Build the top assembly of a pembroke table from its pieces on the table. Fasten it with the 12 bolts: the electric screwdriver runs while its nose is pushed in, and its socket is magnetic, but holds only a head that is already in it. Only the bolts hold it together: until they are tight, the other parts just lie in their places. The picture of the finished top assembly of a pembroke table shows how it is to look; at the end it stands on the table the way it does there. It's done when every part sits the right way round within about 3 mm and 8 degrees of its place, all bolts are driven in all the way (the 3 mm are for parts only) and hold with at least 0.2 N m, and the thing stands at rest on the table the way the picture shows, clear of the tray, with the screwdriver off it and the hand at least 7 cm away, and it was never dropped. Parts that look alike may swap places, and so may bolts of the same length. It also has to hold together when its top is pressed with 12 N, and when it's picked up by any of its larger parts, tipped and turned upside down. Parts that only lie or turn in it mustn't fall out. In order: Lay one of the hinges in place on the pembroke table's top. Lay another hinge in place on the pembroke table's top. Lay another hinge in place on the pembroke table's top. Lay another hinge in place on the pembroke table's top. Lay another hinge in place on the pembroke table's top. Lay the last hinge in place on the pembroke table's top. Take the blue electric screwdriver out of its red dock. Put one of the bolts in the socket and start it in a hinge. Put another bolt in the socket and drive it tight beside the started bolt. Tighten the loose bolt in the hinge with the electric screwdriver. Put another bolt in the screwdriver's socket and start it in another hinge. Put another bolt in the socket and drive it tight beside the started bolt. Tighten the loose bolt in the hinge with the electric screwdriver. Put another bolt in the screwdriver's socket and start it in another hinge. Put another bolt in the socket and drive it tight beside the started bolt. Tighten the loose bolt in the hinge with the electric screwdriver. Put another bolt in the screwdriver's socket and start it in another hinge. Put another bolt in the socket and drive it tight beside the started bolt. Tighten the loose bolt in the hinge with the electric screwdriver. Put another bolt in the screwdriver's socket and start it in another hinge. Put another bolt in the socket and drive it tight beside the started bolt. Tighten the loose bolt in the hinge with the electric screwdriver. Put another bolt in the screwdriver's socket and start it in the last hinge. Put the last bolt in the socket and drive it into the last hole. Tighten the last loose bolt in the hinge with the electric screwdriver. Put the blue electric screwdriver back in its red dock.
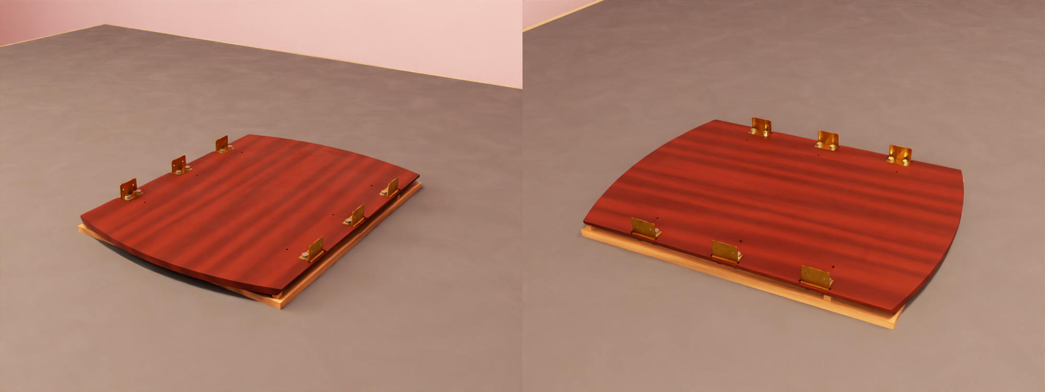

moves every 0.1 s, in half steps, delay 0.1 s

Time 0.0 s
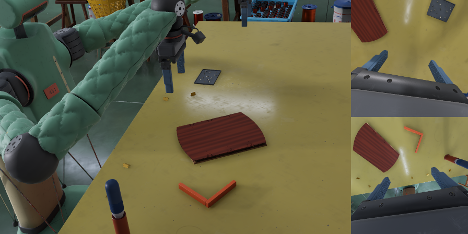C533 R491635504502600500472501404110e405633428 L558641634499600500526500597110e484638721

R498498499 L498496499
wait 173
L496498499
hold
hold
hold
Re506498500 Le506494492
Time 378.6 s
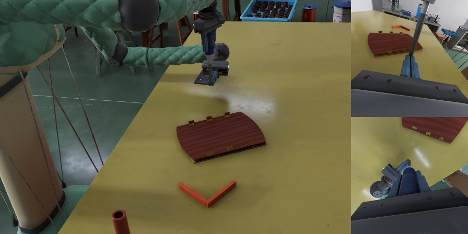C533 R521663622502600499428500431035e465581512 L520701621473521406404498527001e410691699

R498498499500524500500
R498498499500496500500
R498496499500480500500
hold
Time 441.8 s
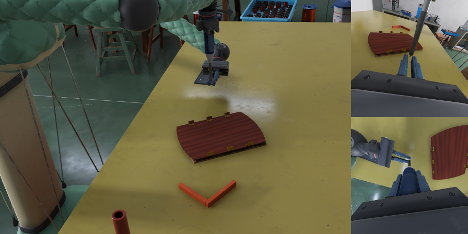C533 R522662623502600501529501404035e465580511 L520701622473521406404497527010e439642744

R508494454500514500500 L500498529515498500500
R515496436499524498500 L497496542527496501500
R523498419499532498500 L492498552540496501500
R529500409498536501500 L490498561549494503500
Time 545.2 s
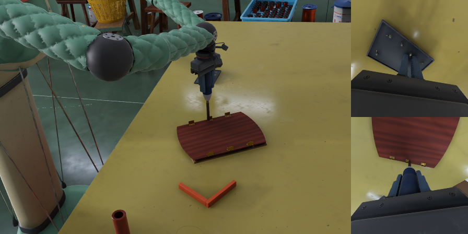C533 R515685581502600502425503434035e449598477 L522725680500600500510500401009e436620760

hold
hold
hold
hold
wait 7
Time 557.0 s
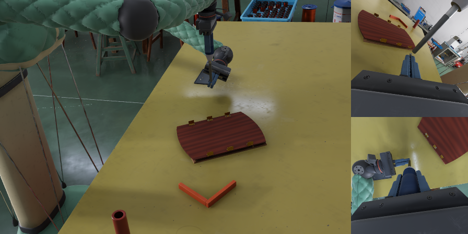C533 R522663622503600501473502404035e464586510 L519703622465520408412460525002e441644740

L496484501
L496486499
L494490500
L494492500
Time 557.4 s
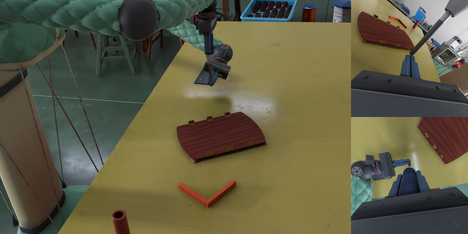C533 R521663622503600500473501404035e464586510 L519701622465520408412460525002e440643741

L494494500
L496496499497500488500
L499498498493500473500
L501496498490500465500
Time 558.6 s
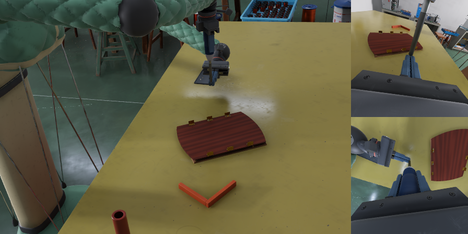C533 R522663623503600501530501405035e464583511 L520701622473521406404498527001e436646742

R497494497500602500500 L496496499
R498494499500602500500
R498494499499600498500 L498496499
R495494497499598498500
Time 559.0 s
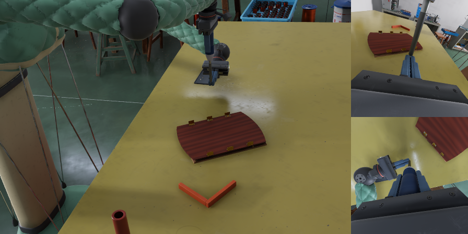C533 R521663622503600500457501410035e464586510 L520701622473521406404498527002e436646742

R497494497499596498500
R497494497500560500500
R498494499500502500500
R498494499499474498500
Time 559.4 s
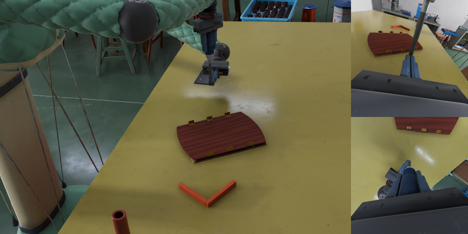C533 R521663621502600499418501443035e463588510 L520701622473521406404498527001e436646742

hold
hold
hold
hold
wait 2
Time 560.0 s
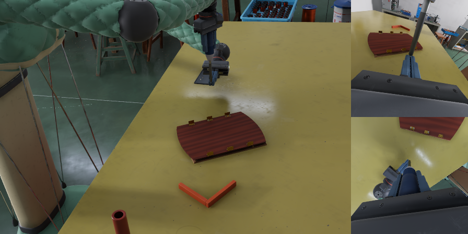C533 R521663621503600499425501434035e463587510 L520701622473521406404498527001e436646742

hold
hold
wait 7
L498498499500500500515
L496498499500500500509
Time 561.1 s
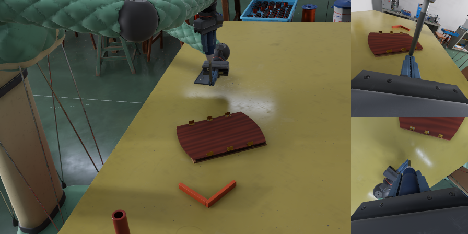C533 R521663621503600499425501434035e463587510 L520701622473521406404498527001e436646742

hold
hold
hold
hold
hold
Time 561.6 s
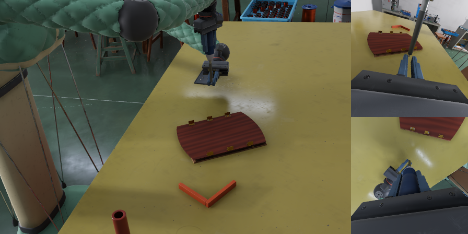C533 R521663621503600498425501434035e464587510 L520701622473521406404498527010e436646742

R496494493 L501496502
R496494485 L502496508501502496500
R494496464 L508494512500504485500
R491498444502500501500 L515490517500508471500
R491504424 L521486517500514454500
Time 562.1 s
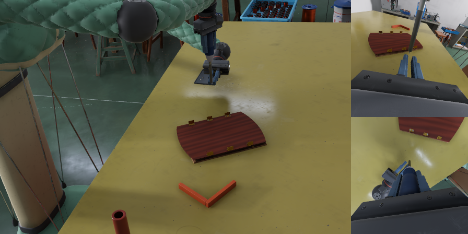C533 R521663618503600498425501434035e463587507 L521701623473522406404502529010e436646742

R491510407502500501500 L530480517499520436500
R493520398 L536478517498526424500
R493528398502500501500 L538476517497532416500e528492482
R494536410 L533478516499536415500
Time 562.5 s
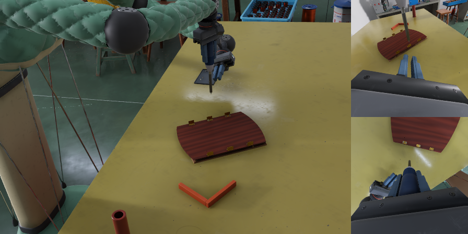C533 R520666599502600500424502435035e457588490 L527698627472534410419542541010e438644742

R496542424 L531480516499538415500
R494542448 L528484517500542419500
R494538464500500500500 L526484520500546419500
R495530483 L520488519501550421500e523490487
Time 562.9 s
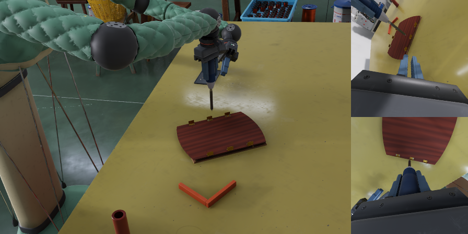C533 R519676583502600501425502434035e451592479 L534695631474550417472578556010e441641741

R496520493 L516490519501552423500
R498508499 L514490521503556427500
R498498499502500499500 L508494521504558431500
L506494523504562431500
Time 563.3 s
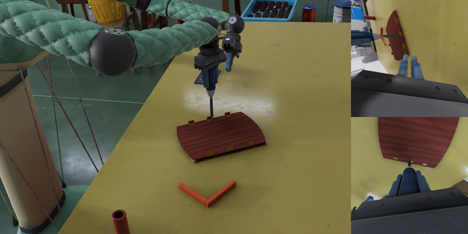C533 R519681581502600501425502434035e450595478 L539695636476565428540574554010e444638742

L503498524505564434500
L501500527505568436500e515488496
L497502526504568441500
L493504529507572442500
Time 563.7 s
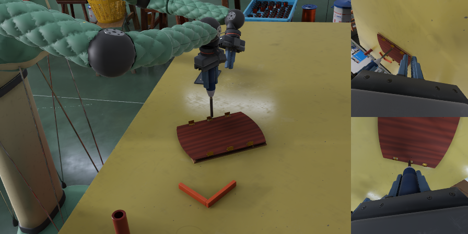C533 R519681581502600502425503434035e450595477 L540695642480577440588541523010e445635743

L489508528508574446500
L486508531508578448500
L484510531509578452500
L482512532510580454500e504484507
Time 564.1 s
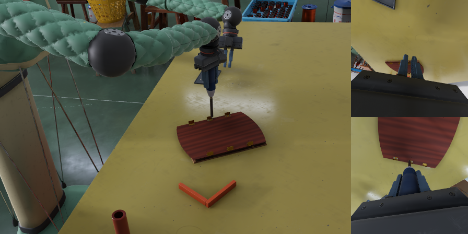C533 R519681581502600502425502434035e450595478 L539698649485587454596502471010e444632747

L478514533511582458500
L474516534512582461500
L468520536513584465500
L465522539514588469500
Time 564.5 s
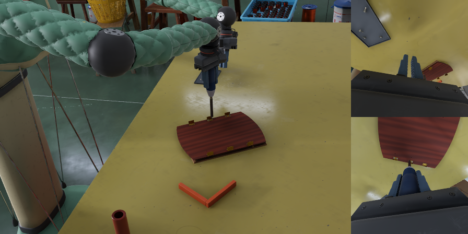C533 R519681581502600502425503434035e450595478 L536701656490594468559480422010e443627751

L463524537515588473500
L461526538516586477500
L457528539517588481500
L456526537517582485500
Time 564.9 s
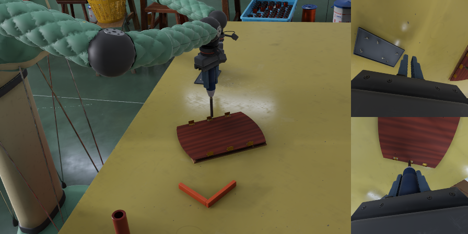C533 R519681581502600502425503434035e450595478 L529707664495599484495484401010e440622756

L460524534515574487500
L468516526512556490500
L478510519509538495500
L486506508506522498500
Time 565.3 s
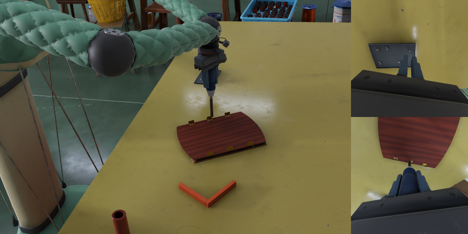C533 R519681581502600502425503434035e450596478 L521713671500600496444497417010e437618761

hold
hold
hold
hold
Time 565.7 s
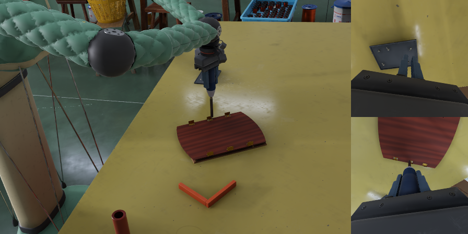C533 R519681581502600502425503434035e450596478 L519714672500600499436499423010e436618761

hold
hold
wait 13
R498496501
R497500503
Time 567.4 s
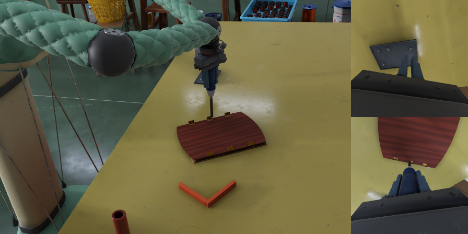C533 R519681581502600502425503434035e450596478 L519714672500600499436499423010e436618761

R495504504
R495504504
R497502503
R498500501
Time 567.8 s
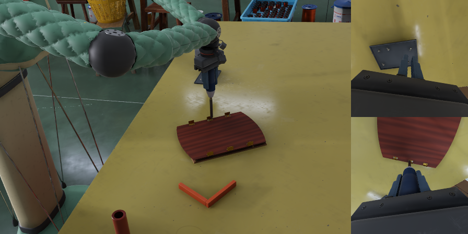C533 R518683582502600502425503434035e450596478 L519714672500600499436499423010e436618761

R498500499
hold
R496498499
R498498499
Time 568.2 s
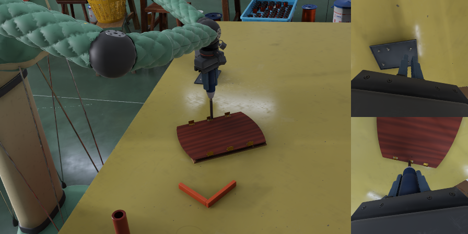C533 R518684582502600502425503434035e450597479 L519714672500600499436499423010e436618761

R498500499
hold
R496498499
R498498499
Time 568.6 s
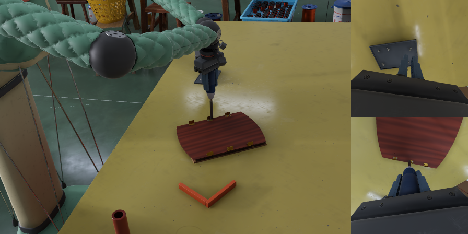C533 R519685582502600502425502434035e450597479 L519714672500600499436499423010e436618761

R498498499
R498498499
R496500499
R498494499
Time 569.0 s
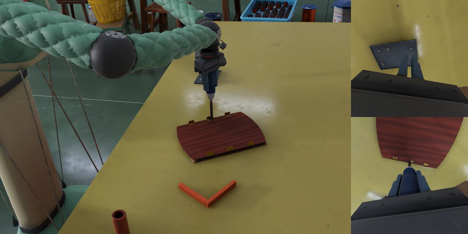C533 R519685582502600502425503434035e450598479 L519714672500600499436499423010e436618761

hold
hold
hold
hold
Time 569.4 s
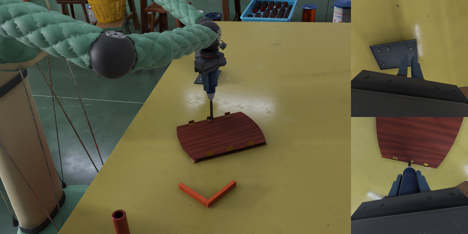C533 R519685582501600502425502434035e450598479 L519714672500600499436499423010e436618761

hold
hold
hold
hold
hold
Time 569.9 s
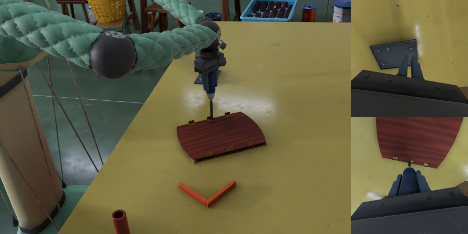C533 R519685582502600502425503434035e450598479 L519714672500600499436499423010e436618761

hold
hold
hold
hold
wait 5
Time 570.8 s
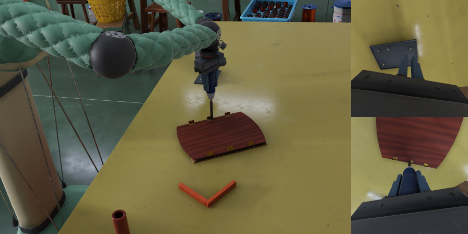C533 R519685582502600502425503434035e450598479 L519714672500600499436499423010e436618761

hold
hold
hold
hold
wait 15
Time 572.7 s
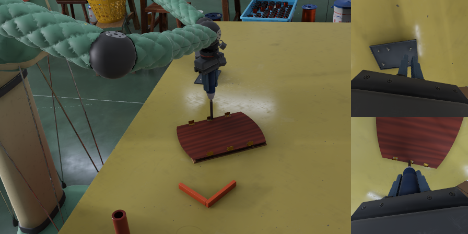C533 R519685582502600502425503434035e450598479 L519714672500600499436499423010e436618761

hold
hold
hold
hold
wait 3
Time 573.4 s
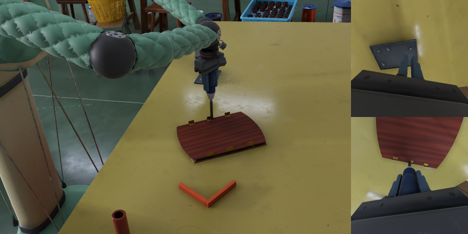C533 R519685582502600502425503434035e450598479 L519714672500600499436499423010e436618761

hold
hold
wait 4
L498496499500500500504
R496498499 L498502499500498500500
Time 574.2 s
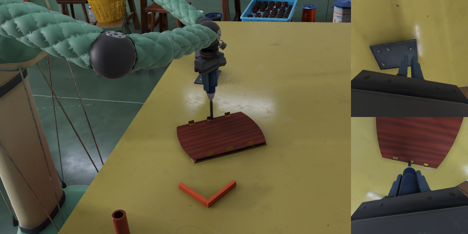C533 R519685582502600502425503434035e450598479 L519714672500600499436499423010e436618761

R498500499 L499510496500494500500
R498502499 L500524494500488500500
R498506499 L500534492500484500500
R498508499 L500534494500486500500
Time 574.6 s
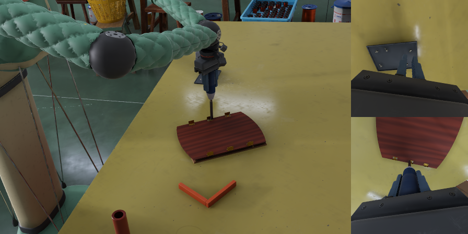C533 R518685582502600502425503434035e450598479 L520718671500600499441499419014e437619760

R498506499 L501528496502490499500
R496506499 L501520496501494498503
R496508501 L499514498
L498508501
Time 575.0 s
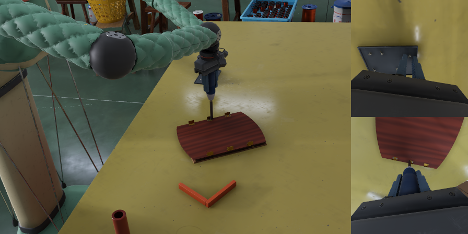C533 R518686583502600502425502434035e450598479 L520724671500600499447500415017e437624757

L498504499500500500483
R498508499
hold
hold
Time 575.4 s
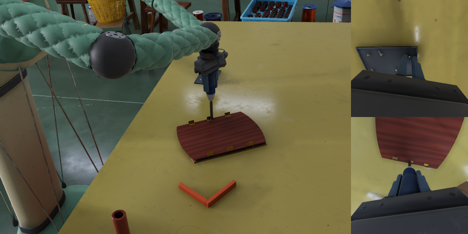C533 R518686583502600502425502434035e450598480 L520725670500600499447499415006e437624757

hold
R496508499
hold
hold
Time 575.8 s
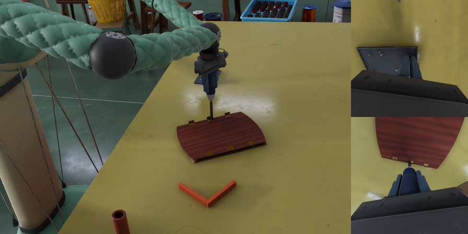C533 R518687583502600502425502434035e450599480 L520725671500600499447499415005e437624757

hold
L496498501500498500500
L496492501500492500500
L498490501500470500500
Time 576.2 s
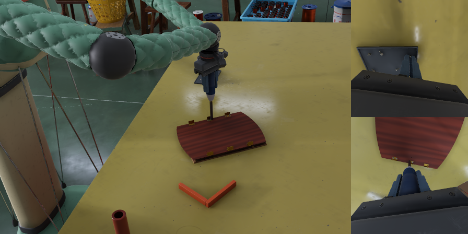C533 R518687583502600502425502434035e450599480 L520724671501600499448499415000e437624757

L500490500500446500500
R498494499 L498496499500500500500
hold
hold
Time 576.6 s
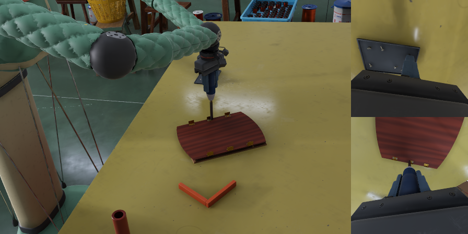C533 R519686583501600502425502434035e450598480 L520724671500600499456499410000e436624757

hold
hold
hold
hold
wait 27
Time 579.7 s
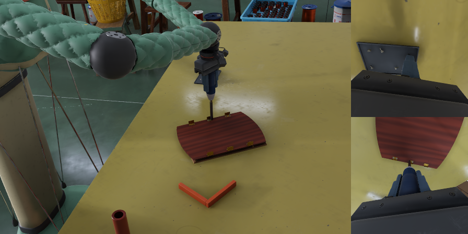C533 R519686583501600502425502434035e450598479 L520724671500600499455499411000e437624757

hold
hold
hold
hold
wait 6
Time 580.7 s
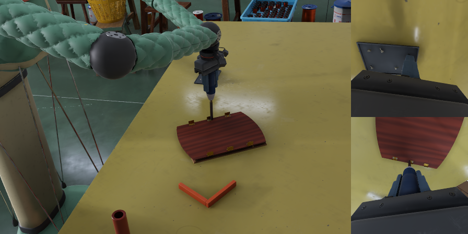C533 R519686583501600502425502434035e450598479 L520724671500600499455499411000e437624757

hold
hold
hold
hold
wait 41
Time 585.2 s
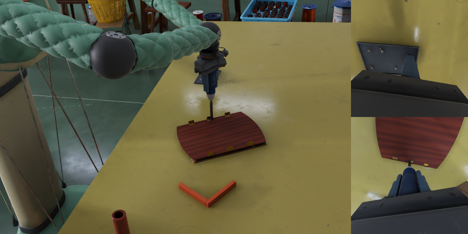C533 R519686583501600502425502434035e450598479 L520724671500600499455499411000e437624757

hold
hold
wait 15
R496504499 L498490499
R496506499 L498484499500502500514
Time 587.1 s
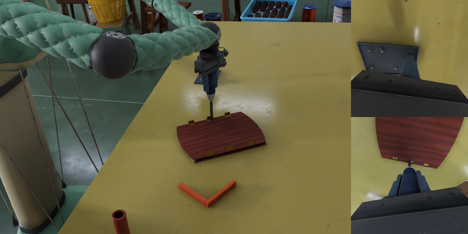C533 R519686583501600502425502434035e450598479 L520724671500600499455499411000e437624757

R496506499 L496474501500506500508
R496506499 L495468504500514500509
R496506499 L493462504500522500500
R496506499 L493462506500524500500
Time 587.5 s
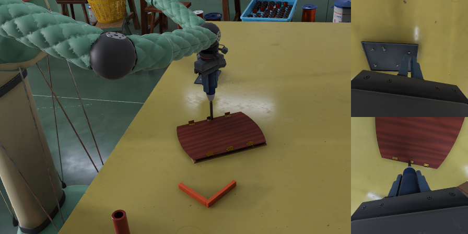C533 R518687583502600502425503434035e450599480 L520720671500600499451499413007e436622759

L495470505500520500500
L494480502500514500500
hold
hold
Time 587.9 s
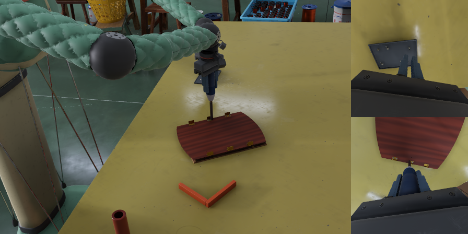C533 R518687583502600502425503434035e450599480 L519714672500600498438499421010e436618761

hold
R496506499
hold
hold
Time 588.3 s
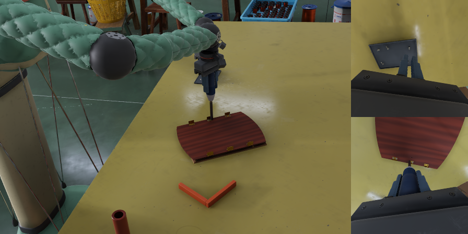C533 R518687583502600502425503434035e450599480 L519714672500600498438499422010e436618761

hold
hold
hold
hold
